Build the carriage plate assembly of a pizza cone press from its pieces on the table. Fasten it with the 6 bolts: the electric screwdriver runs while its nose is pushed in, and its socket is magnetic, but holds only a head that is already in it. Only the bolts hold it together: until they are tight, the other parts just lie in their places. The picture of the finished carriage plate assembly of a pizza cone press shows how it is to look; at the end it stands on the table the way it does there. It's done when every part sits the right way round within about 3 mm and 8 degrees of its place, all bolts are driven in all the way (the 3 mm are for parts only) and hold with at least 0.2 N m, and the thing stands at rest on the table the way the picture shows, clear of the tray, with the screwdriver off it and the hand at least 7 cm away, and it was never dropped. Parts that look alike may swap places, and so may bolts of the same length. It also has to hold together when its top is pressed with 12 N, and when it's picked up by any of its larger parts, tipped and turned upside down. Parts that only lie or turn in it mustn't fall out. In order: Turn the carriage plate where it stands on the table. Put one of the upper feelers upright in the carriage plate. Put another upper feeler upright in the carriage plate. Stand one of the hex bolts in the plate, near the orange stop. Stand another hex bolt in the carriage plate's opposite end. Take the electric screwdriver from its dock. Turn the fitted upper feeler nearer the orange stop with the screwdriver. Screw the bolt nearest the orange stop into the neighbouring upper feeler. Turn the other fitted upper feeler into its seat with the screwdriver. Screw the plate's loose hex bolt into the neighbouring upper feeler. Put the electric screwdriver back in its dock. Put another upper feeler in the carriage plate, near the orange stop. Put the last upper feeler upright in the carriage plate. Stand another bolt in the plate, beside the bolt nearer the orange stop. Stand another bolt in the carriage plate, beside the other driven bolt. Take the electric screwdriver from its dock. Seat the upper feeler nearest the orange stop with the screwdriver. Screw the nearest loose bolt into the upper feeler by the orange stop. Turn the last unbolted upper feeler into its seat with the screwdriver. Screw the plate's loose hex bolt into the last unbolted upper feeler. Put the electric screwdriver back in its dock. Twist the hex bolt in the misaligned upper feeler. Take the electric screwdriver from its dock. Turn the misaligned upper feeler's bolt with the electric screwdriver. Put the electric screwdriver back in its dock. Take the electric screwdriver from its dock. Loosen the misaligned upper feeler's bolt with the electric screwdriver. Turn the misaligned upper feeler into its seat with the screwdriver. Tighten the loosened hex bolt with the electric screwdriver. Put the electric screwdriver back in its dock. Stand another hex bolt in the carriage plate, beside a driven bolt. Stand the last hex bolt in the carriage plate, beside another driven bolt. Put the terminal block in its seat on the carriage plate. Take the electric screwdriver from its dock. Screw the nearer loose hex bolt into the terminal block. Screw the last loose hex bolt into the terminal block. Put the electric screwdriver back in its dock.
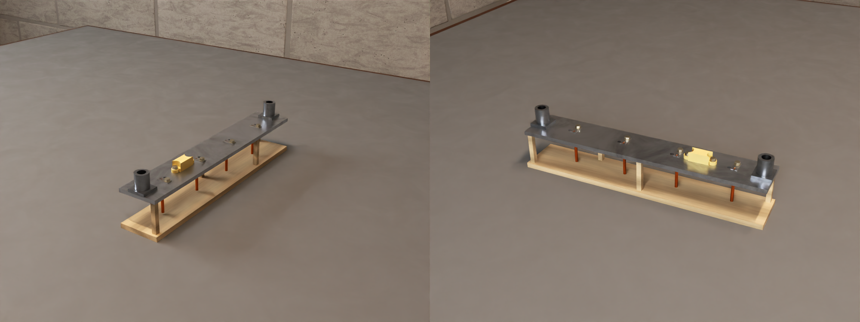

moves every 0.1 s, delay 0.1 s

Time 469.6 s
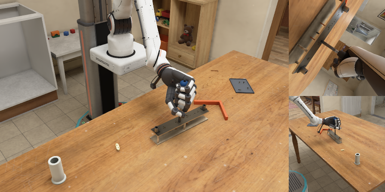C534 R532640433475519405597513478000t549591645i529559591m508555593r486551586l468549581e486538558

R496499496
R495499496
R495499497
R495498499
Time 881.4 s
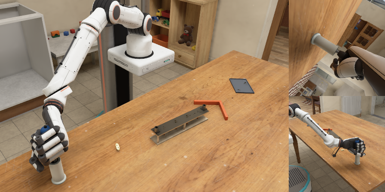C534 R416645375444517419583509445000t549591646i529557591m508554594r486549588l470548584e460576527

R500477502501500499500i500507494m499508490
R500472501r499508490
R500469500i500508494m499509490l501508487
R500468500
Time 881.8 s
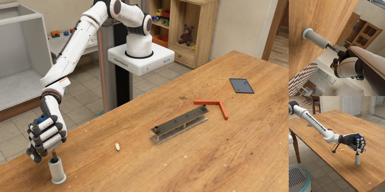C534 R416637375444518419583509445000t549591646i529558591m508554594r487549587l470548584e461571530

R501470501m499510490
R501477502i501508493
R501486502
hold
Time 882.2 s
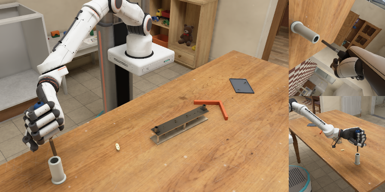C534 R416625375444518419583509445000t549591646i529558590m508554593r487550587l470548584e462566532

R500497501
Ri500509494
hold
Rr498508490
Rl501508487
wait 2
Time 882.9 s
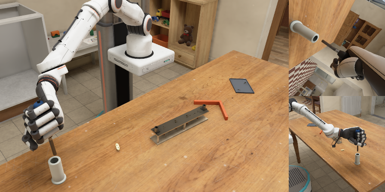C534 R416624375444518419583509445000t549591645i529558590m508555593r486550587l470548583e462566532

hold
hold
hold
hold
Rl500507486
hold
hold
hold
Rl500507487
Rr499508490l499507487
hold
hold
Rm499510491
hold
hold
hold
hold
Ri500509494
hold
hold
Rm499510490
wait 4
B500502500
B500509500
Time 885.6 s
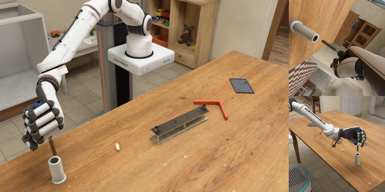C534 R416624375444518419583509445000t549591645i529558591m508555594r487550587l470548583e462566532

B500522500
B500536500
B500547500
B500555500
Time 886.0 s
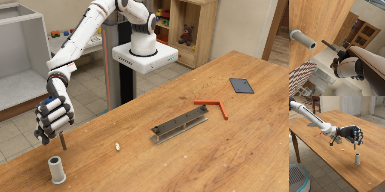C534 R425624383444518419583509445000t549591645i529558591m508555594r487550587l470548583e468566539

B500559499
B500560499
B500557500
B500552500
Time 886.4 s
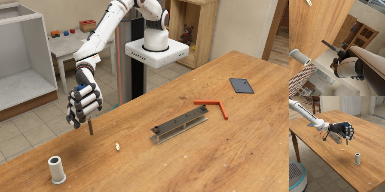C534 R444623401444518419583509445000t549591645i529558591m508555594r487550587l470548583e487566556

B501543500
B501532500
B500518500
hold
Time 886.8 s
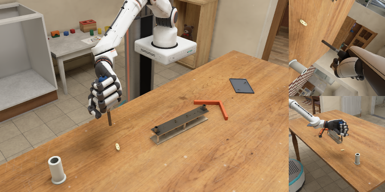C534 R456623412444518419583509445000t549591645i529558591m508555594r487550587l470548583e501566568

hold
Rl500508488
Rr498508490
hold
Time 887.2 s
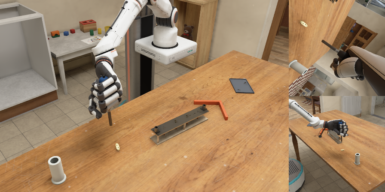C534 R456624412444518419583509445000t549591645i529558591m508555594r487550587l470548583e502566569

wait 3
Ri501508494l499507487
hold
hold
Rm499510489
R501497502
R502496502r499508489
R508495504501499499500
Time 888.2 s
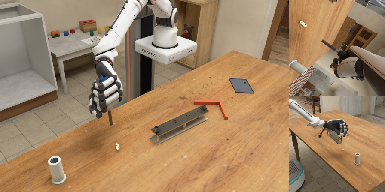C534 R456623412444518419583509445000t549591645i529558591m508555593r486550587l470548583e502566570

R519497509502498499500
R530500515503497499500m499510490
R538503519503497499500
R542504521503496499500
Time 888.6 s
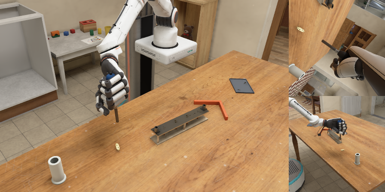C534 R464623416446519418584510447000t549591645i529558591m508555593r487550587l470548583e505560572

R544505521502496499500
R545504520502496499500r498508490
R544503521502496499500
R543502522502496500500
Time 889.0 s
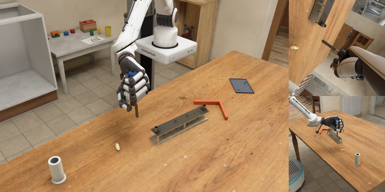C534 R481625424451521416587510452000t549591645i529558591m508555593r487550587l470548583e512551578

R543503521502495500500i500509494
R543503520502495500500
R543503520501495501500
R543502521501495501500r499508490
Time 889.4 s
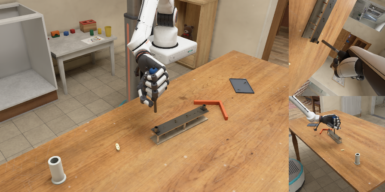C534 R502627433457522413590512458000t549591645i529558591m508555593r486550587l470548583e519544583

R543503521501495501500
R544502521501495501500
R546503523500495501500
R546502524500495501500
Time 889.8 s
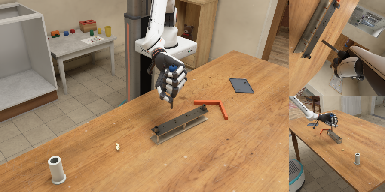C534 R519629441462521410592514464000t549591645i529558591m508555593r486550587l470548583e526539589

R545502524500495501500
R542501522500495501500m499510491
R538500519500495502500
R532500515500495501500
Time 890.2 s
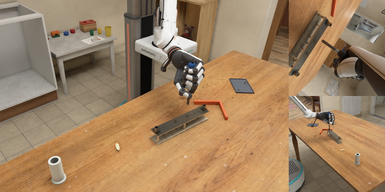C534 R542630452469519407595516471000t549591645i529558591m508555593r486550587l470548583e532535594

R525500511500496500500
R516501507501497500500
R508503504
R502503502r498508491
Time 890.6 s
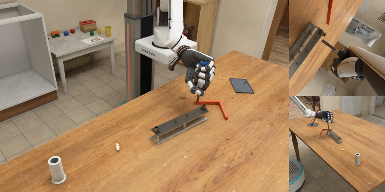C534 R553631457473518405596517476000t549592645i529558591m508555593r486550587l470548583e535534596

R500502501
hold
hold
hold
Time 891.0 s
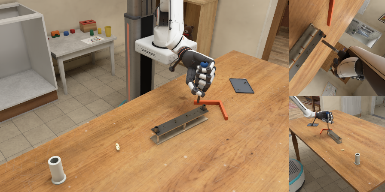C534 R554632457474518405596517477000t549592645i529558591m508555593r486550587l470548583e535535595

hold
hold
Rr499508491
hold
hold
Rl500508487
hold
hold
Rm500510491
Rr499508490
hold
Rm499509491
hold
Ri501508494l499507487
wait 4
Ri500508494
hold
Rl499507488
hold
hold
Rr498508490
hold
hold
hold
R500499502
R500501502501500500500m499508491
R501505501
R501509499l499508488
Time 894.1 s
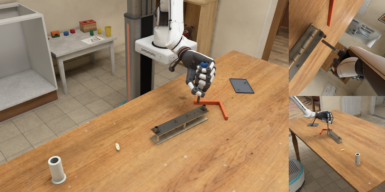C534 R554633457474519405596518477000t549592645i529558591m508555593r486550587l470547583e535535595

R501511499
R501512500500500501500
R501511501
R501506501
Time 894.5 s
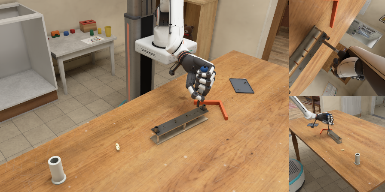C534 R554637457474518405596518477000t549592645i529558591m508555593r486550587l470548583e535537591

R500503501
hold
hold
hold
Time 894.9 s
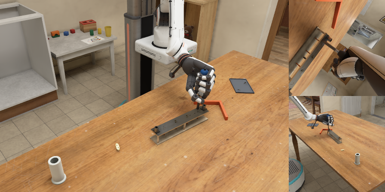C534 R554640457474518405596519477000t549592645i529558591m508555593r486550587l470548583e536538590

hold
Rr499508491
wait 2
R501499499
R502499497
R502499496
R503499496
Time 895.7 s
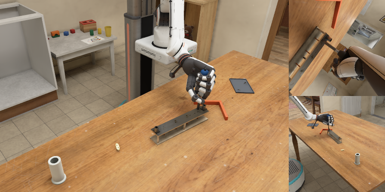C534 R555640456474518405596519477000t549592645i529558591m508555593r486550587l470548583e536538589

R504499497
R505499498
R504499498l500508488
R504499497
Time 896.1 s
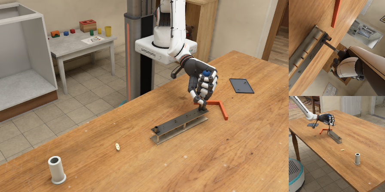C534 R556640454474518405596519477000t549592645i529558591m508555593r486550587l470548583e536539588

R503499496
R501499496
R500499496
R499498495m499509492
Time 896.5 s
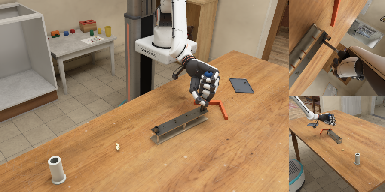C534 R558641452474519405596519477000t549592645i529558591m508555593r486550587l470548583e537540587

R497498495500500500500l499507488
R496499497
R495499498
R495499499i500508493
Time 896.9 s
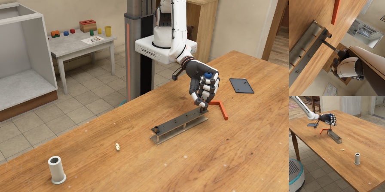C534 R557641450473519405595519477000t549592645i529558591m508555593r486550587l470548583e537541586

R494499500
R494499501
R494499502
R495499503
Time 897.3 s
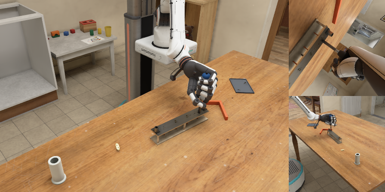C534 R555641449474519405596519477000t549591645i529558590m508555593r486550587l470548583e536541585

R495498505
R496498506
R498499505m500509491r498508490
R499499504
